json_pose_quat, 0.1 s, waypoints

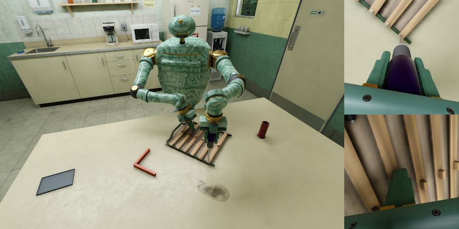R 427 144 35, 16 48 -86, 28 82 51, 0. L 650 259 167, 0 1 -100, -17 99 1, 36. Base. Camera 1240 259 692, -80 -24 -55, -27 96 -3
{"right": {"position": [0.427, 0.144, 0.035], "rotation": [0.043, 0.157, 0.952, 0.258], "gripper": 0.000}, "left": {"position": [0.650, 0.259, 0.167], "rotation": [0.001, 0.083, -0.997, -0.005], "gripper": 0.036}, "base": [0.000, 0.000, 0.000]}

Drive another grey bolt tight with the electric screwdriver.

{"right": {"position": [0.426, 0.144, 0.029], "rotation": [0.039, 0.157, 0.953, 0.254]}, "left": {"position": [0.650, 0.260, 0.164], "rotation": [0.002, 0.075, -0.997, -0.004], "gripper": 0.027}, "base": [0.000, 0.000, -0.001]}
